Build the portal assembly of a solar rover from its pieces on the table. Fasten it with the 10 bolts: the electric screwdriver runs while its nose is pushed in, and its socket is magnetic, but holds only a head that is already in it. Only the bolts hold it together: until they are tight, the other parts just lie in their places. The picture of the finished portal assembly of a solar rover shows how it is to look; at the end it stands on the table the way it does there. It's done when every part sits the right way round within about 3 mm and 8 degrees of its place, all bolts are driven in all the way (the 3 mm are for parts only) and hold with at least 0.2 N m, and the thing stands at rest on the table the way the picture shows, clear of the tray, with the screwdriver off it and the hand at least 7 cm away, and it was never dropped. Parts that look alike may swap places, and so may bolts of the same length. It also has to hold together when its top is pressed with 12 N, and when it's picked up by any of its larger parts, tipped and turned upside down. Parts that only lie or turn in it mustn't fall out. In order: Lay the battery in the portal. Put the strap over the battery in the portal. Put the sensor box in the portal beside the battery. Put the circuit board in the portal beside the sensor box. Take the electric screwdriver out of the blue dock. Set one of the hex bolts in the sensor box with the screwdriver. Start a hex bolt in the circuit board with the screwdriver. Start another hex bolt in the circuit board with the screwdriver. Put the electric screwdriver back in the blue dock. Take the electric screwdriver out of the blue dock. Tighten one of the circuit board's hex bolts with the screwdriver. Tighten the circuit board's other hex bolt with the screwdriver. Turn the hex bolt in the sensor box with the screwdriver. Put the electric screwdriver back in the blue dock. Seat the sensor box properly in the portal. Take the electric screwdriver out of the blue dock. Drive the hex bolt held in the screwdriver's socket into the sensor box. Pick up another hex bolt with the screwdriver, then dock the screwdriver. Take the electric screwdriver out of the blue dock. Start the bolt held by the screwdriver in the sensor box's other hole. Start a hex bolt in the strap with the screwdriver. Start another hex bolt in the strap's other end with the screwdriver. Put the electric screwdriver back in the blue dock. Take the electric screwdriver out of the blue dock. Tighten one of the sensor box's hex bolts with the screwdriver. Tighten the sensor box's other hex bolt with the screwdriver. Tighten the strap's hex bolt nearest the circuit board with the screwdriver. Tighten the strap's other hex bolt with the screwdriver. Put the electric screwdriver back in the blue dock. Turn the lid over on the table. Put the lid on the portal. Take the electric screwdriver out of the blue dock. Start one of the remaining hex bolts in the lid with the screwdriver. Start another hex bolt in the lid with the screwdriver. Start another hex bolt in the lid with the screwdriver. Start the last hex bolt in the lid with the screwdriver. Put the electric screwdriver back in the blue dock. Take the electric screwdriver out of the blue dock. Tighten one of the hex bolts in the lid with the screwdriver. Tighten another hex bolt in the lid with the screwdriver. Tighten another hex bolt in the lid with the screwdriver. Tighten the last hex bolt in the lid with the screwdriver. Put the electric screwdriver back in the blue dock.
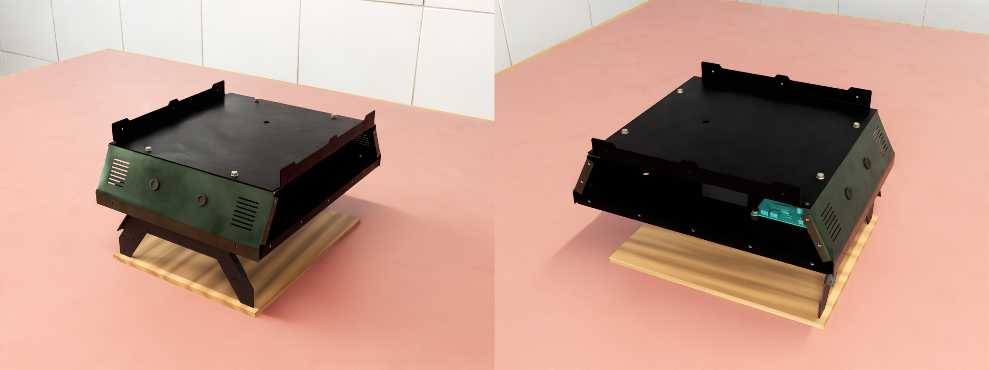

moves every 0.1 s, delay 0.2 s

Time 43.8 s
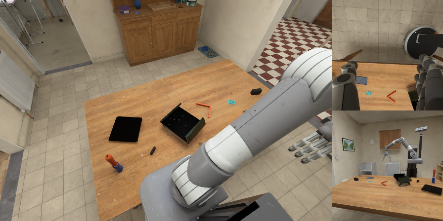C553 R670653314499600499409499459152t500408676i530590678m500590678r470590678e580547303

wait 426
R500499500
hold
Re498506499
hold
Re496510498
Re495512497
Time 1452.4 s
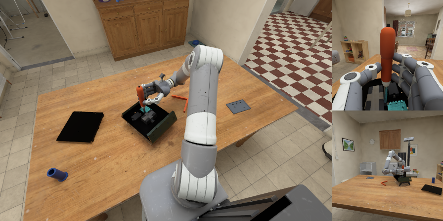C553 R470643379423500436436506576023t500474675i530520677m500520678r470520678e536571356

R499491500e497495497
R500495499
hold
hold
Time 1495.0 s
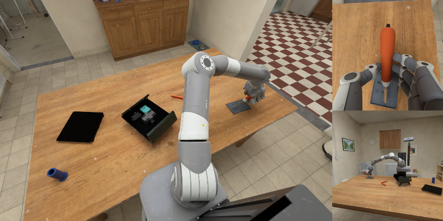C553 R649674413541587527541509409023t500474675i530520678m500520678r470520678e533582362

hold
hold
hold
hold
Ri500488495
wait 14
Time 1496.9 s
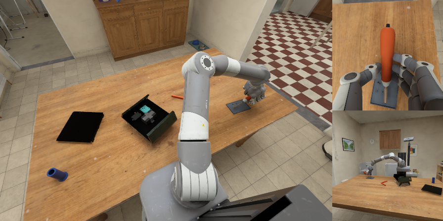C553 R649674413541587527541509409023t500474675i530520677m500520678r470520678e533582362

hold
hold
hold
hold
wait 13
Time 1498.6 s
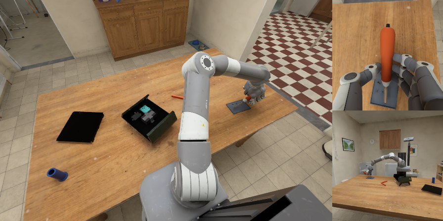C553 R649674413541587527541509409023t500474675i530520677m500520678r470520678e533582362

Ri500489496
hold
hold
hold
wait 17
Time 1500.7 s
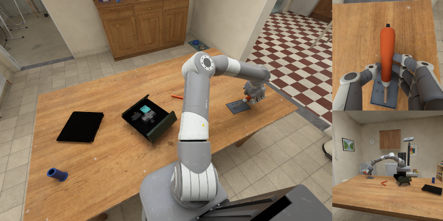C553 R649674413541587527541509409023t500474675i530520677m500520678r470520678e533582362

hold
hold
hold
hold
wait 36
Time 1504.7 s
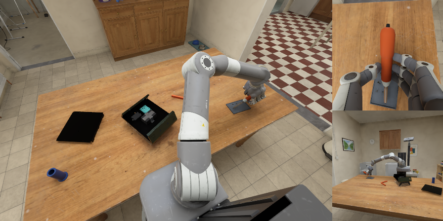C553 R649674413541587527541509409023t500474675i530520677m500520678r470520678e533582362

hold
hold
hold
hold
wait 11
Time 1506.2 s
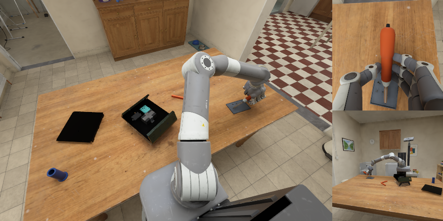C553 R649674413541587527541509409023t500474675i530520677m500520678r470520678e533582362

hold
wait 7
Rm500487495
hold
hold
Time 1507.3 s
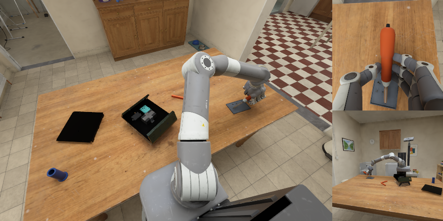C553 R649674413541587527541509409023t500474675i530520677m500520678r470520678e533582362

R500498500
R501491500
R500482499
R494476497501497499500
R486474494501493498500
R477475491502489496500
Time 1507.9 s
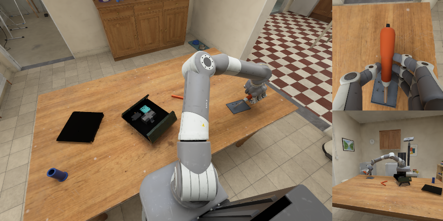C553 R650670413541587527541509409023t500474675i530520677m500520678r470520678e533581361

R470477489503485495500
R467479488504484495500
R467480487504484495500e489457464
R467482488503484495500
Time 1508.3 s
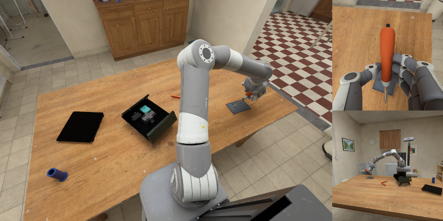C553 R641660409541584537556509418023t500474675i530520677m500520678r470520678e526565352

R466483489503483495500
R468484488504483495500
R469485487505483496500
R469487489505483497500
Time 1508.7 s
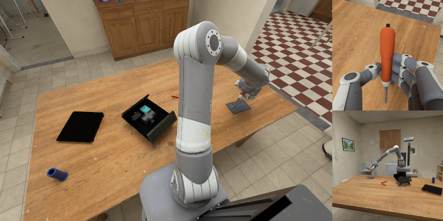C553 R626651405536578552576508435023t500474675i530520677m500520678r470520678e523546335

R469488490505483497500
R469489489506483497500
R468490488506483497500
R468489489506483498500
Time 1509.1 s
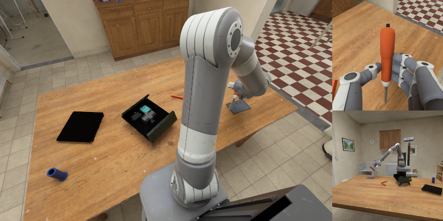C553 R612645400526571565590506457023t500474675i530520677m500520678r470520678e525535318

R468489491506483498500
R468490491506482499500
R467490490507482500500
R469490490507483500500
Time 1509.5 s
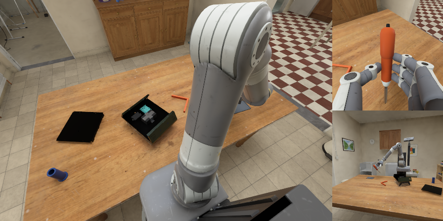C553 R597641395511563577598504482023t500474675i530520677m500520678r470520678e528529304

R470490490507483500500
R470491490507482501500
R469491491507482501500
R468492490506483501500
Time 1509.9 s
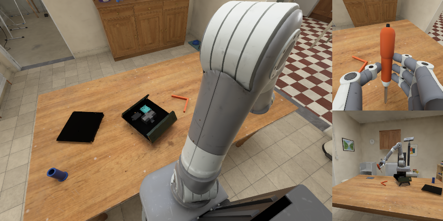C553 R582637391491555583600503508023t500474675i530520677m500520678r470520678e530527297

R468492489506483502500
R469492490506482503500
R471492491506482503500
R471492490506483503500
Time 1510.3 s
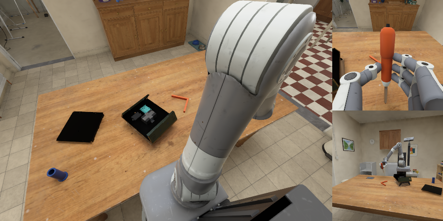C553 R568633387469546583594502534023t500474675i530520677m500520678r470520678e532527295

R470492489506483504500
R469492490506482504500
R469492491506482504500
R469492491505482505500
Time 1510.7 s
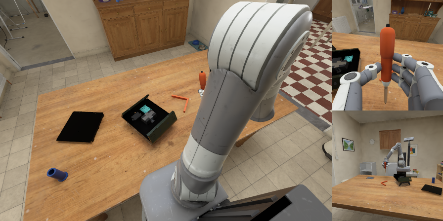C553 R553629383447537577582500557023t500474675i530520677m500520678r470520678e534528298

R469493491504482506500
R469494492504482506500
R469495492504482506500
R469495491504483506500
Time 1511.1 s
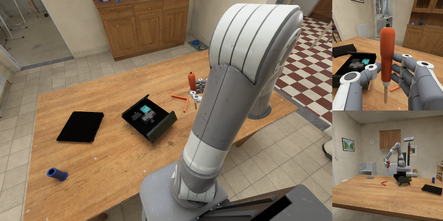C553 R539625378427527562565499576023t500474675i530520677m500520678r470520678e535529303

R469494490503483507500
R468494491503482507500
R468496492503482506500
R467498493502483507500
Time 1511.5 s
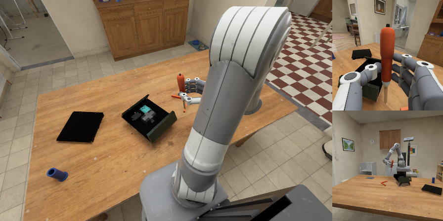C553 R524622374411517543543498590023t500474675i530520677m500520678r470520678e537532309

R467500492502483507500
R467500491501483507500
R468500490501483507500
R468501490501483507500e498512521
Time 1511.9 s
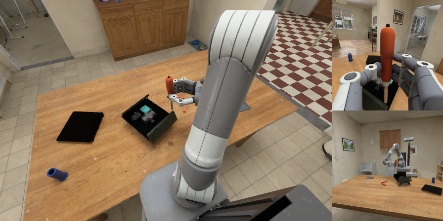C553 R509621370402507519518496598023t500474675i530520677m500520678r470520678e537535316

R470502491501484507500
R475507493501487506500
R483513494500491504500
R490518497500494502500
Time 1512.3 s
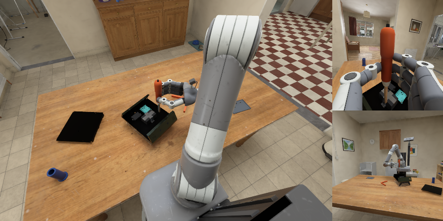C553 R494621365400497493493495600023t500474675i530520677m500520678r470520678e537540324

R494522498500497501500
R498526499500499501500
R500527499
R501522500e500515516
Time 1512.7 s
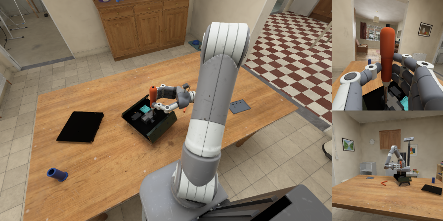C553 R489629363402492482483494598023t500474675i530520677m500520678r470520678e538546334

R500514500
R499507500
hold
hold
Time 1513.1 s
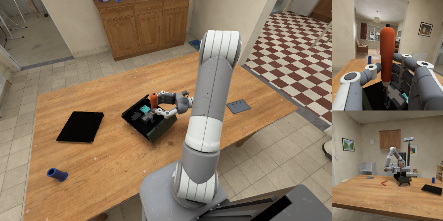C553 R489639363402491482482494598023t500474675i530520677m500520678r470520678e539553341

hold
hold
Rm500488496
hold
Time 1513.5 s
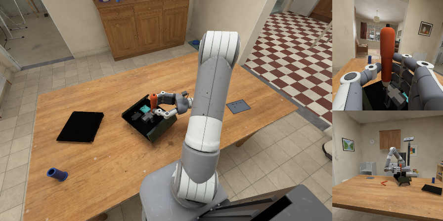C553 R488640363402492482483494598023t500474675i530520677m500520678r470520678e539554342

hold
hold
Ri500490497
hold
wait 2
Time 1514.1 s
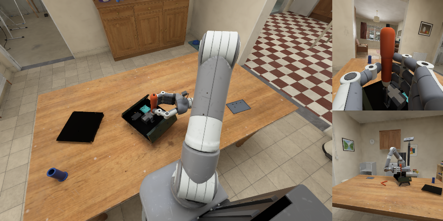C553 R488640363402492482483494598023t500474675i530520677m500520678r470520678e539554342

hold
hold
hold
hold
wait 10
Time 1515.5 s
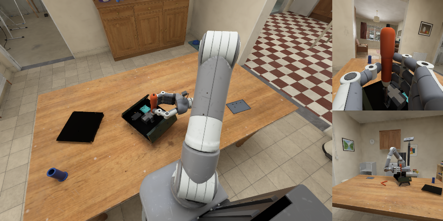C553 R488640363402492482483494598023t500474675i530520678m500520678r470520678e539554342

hold
hold
hold
hold
hold
Ri500489496
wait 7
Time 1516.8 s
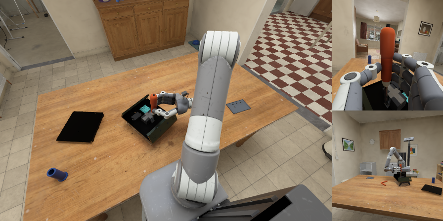C553 R488640363402492482483494598023t500474675i530520677m500520678r470520678e539554342

hold
hold
hold
hold
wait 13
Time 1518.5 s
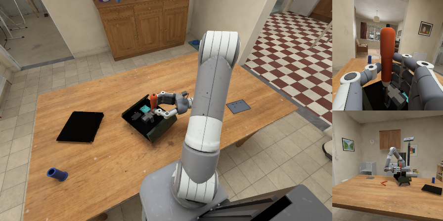C553 R488640363402492482483494598023t500474675i530520677m500520678r470520678e539554342

hold
hold
hold
hold
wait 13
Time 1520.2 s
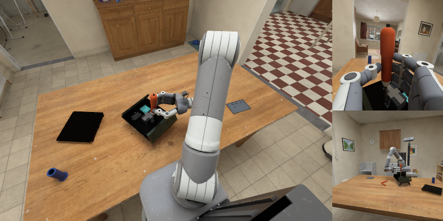C553 R488640363402492482483494598023t500474675i530520677m500520678r470520678e539554342

hold
hold
hold
hold
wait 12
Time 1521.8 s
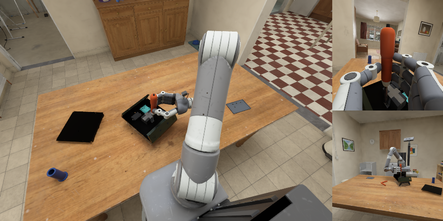C553 R488640363402492482483494598023t500474675i530520677m500520678r470520678e539554342

hold
hold
hold
hold
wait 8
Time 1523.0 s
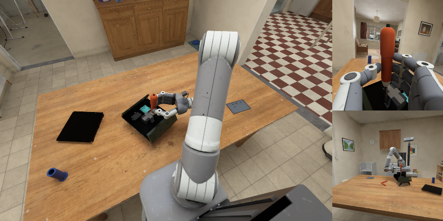C553 R488640363402492482483494598023t500474675i530520677m500520678r470520678e539554342

hold
hold
hold
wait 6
R500500500
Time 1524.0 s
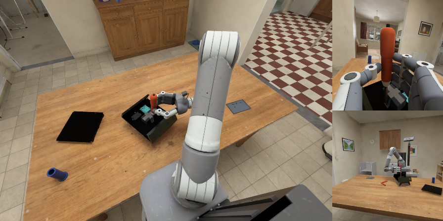C553 R488640363402492482483494598023t500474675i530520677m500520678r470520678e539554342

R499502502
R498504503499500500500
hold
R500500501
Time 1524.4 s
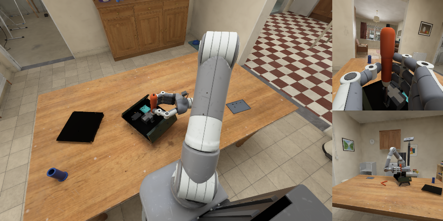C553 R488640364402492482483494598023t500474675i530520677m500520678r470520678e539554342

R500499500
hold
hold
hold
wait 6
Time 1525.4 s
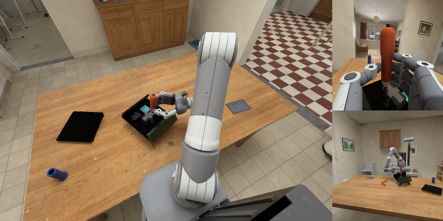C553 R488641364402492482483495598023t500474675i530520677m500520678r470520678e539555343

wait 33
R499501501
R498503501
R498503501
hold
hold
hold
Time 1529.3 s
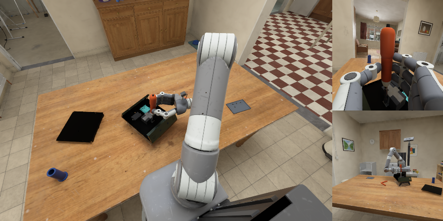C553 R487642365402492482483495598023t500474675i530520677m500520678r470520678e538556344

R499500501499500498500
R497500503498500497500
R496499503498500497500
R496499503498500497500
hold
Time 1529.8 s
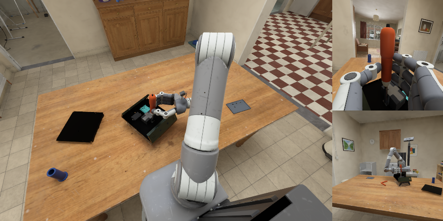C553 R487642365402494482482497598023t500474675i530520677m500520678r470520678e537555344

hold
hold
R500499500500500500500
hold
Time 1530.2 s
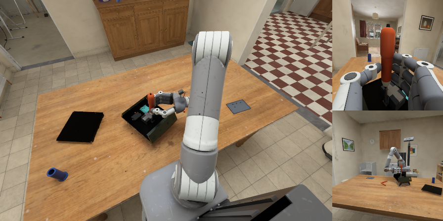C553 R486642366402496482482500598023t500474675i530520677m500520678r470520678e534554343

hold
hold
hold
hold
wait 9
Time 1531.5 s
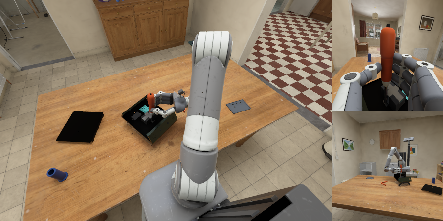C553 R486642366402496482482500598023t500474675i530520677m500520678r470520678e534554343

hold
hold
hold
hold
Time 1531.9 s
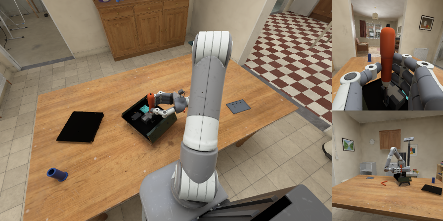C553 R486642366402496482482500598023t500474675i530520677m500520678r470520678e534554343

hold
hold
hold
hold
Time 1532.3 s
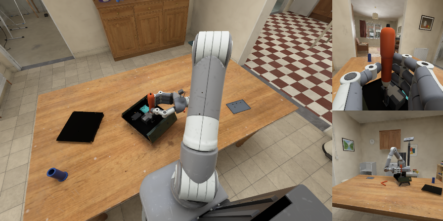C553 R486642366402496482482500598023t500474675i530520677m500520678r470520678e534554343

hold
hold
hold
hold
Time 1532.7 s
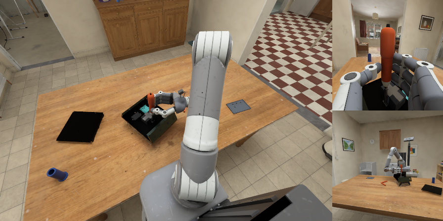C553 R486642366402496482482500598023t500474675i530520677m500520678r470520678e534554343

hold
hold
hold
hold
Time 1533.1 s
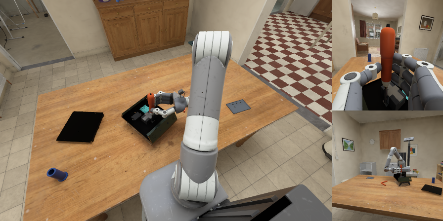C553 R486642366402496482482500598023t500474675i530520677m500520678r470520678e534554343

hold
hold
hold
hold
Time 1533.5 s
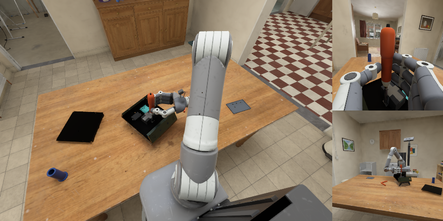C553 R486642366402496482482500598023t500474675i530520677m500520678r470520678e534554343

hold
hold
hold
hold
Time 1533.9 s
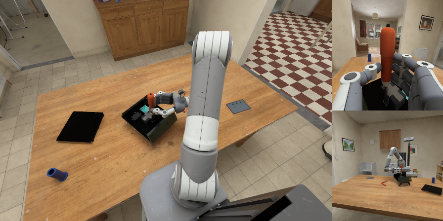C553 R486642366402496482482500598023t500474675i530520677m500520678r470520678e534554343

hold
R499499500
hold
hold
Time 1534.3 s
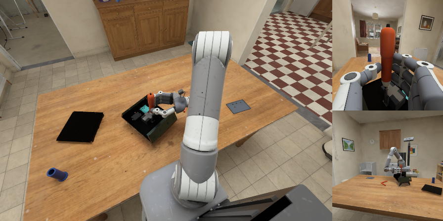C553 R486642366402496482482500598023t500474675i530520677m500520678r470520678e534554343

hold
hold
hold
hold
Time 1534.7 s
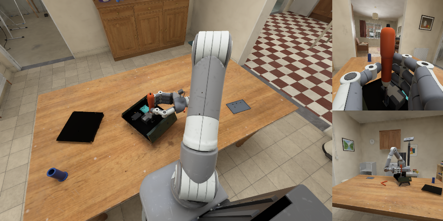C553 R485642366402497482482500598023t500474675i530520677m500520678r470520678e534554343

hold
hold
hold
hold
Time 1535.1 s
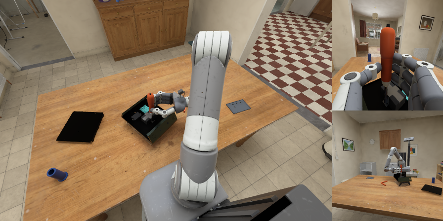C553 R485642366402497482482500598023t500474675i530520677m500520678r470520678e534554343

hold
hold
hold
hold
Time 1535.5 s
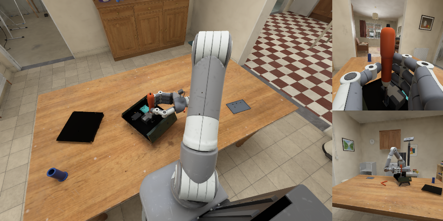C553 R485642366402497482482500598023t500474675i530520677m500520678r470520678e534554343

hold
hold
hold
hold
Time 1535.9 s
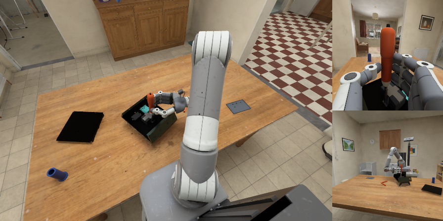C553 R485642366402497482482500598023t500474675i530520677m500520678r470520678e534554343

hold
hold
hold
hold
